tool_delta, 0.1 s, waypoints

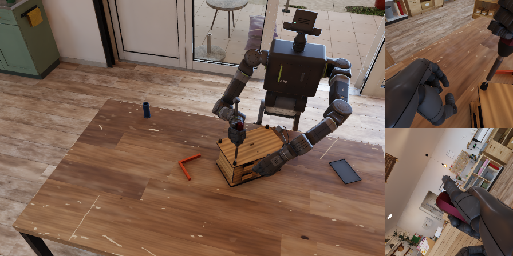R 223 910 917, 56 -28 -78, -83 -11 -55, 0, tips 66 96 77, 21 33 81, 5 28 67, -11 26 61, -27 36 71. L 273 1074 890, -40 82 41, 71 0 70, 5, tips 17 -33 106, 18 -62 108, 7 -43 74, -10 -40 66, -21 -40 59. Base. Camera 2065, -1 69 73, 100 1 0

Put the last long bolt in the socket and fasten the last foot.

R495500499500499500500t498499504i500500495m500501493r500502496l500500496 L499500500501501499499t500500500i500499500m500500499r500500499l500500500 B500500500
